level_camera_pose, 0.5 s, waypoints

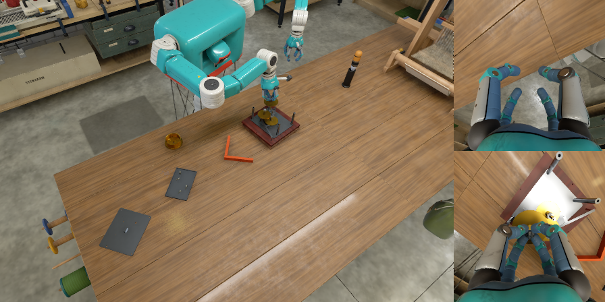R 213 933 1051, 21 98 -1, -80 16 -58, 10, tips 0 -11 123, 12 0 123, 0 12 123, -11 0 123. L 351 920 1355, 1 100 0, -66 1 -75, 44, tips 0 28 123, 29 0 123, 0 -29 123, -29 0 123. Base. Camera 1845, 0 79 62, 100 0 0
R553733513521598499420516442010t500500500i500500500m500500500r500500500 L588730589501600500434501425044t500500500i500500500m500500500r500500500 B500500500

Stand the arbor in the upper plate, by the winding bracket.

R553738513521598499421516441000t501515491i478503486m504477484r519503488 L588730589501600500434501425043
